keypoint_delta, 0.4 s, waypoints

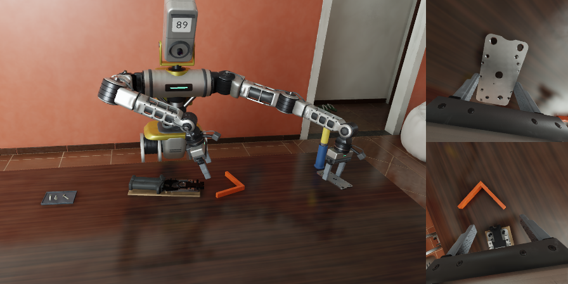R 14 697 1203, 37 92 8, -1 9 -100, 94. L 538 762 1292, -13 99 -4, -83 -13 -55, 75. Base. Camera 823, 2 44 90, 100 -5 0

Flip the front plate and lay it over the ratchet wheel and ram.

R486502438578422523581462530 L459467480431449509419502447
